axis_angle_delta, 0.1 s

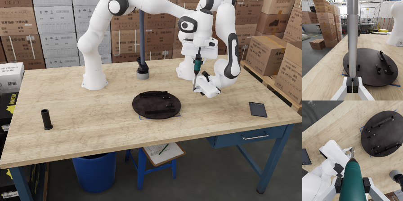R 464 207 324, 1 -1 -100, -50 -87 0, 36. L 463 216 136, 14 -98 -14, -99 -14 0, 1. Camera 1710 -426 961, -80 23 -56, 26 97 4

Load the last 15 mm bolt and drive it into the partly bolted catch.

right position: 0.0 0.0 0.1; rotation: 0.69 -0.25 0.68 0.2; gripper: 2.7
left position: 0.0 0.0 0.1; rotation: -0.91 -0.41 -0.05 0.1; gripper: 0.0
